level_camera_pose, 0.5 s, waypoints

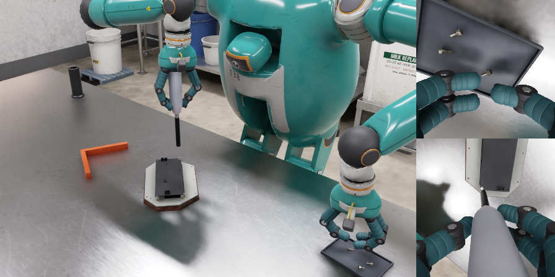R -80 417 977, -5 100 -2, -97 -6 -23, 18, tips 0 -17 143, 12 19 145, -12 16 145. L 282 586 660, 12 99 11, -88 6 48, 9, tips 0 13 129, 12 -13 131, -12 -13 131. Base. Camera 608, 0 47 88, 100 1 0
R480604494495600498403494477018t500500500i500500500m500500500 L570647415512599511412506548009t500500500i500500500m500500500 B500500500

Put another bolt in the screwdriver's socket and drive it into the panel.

R480604494495600498403494477004t500526486i500474489m500480491 L571648415512599511410506543003t500496498i500503498m500503498
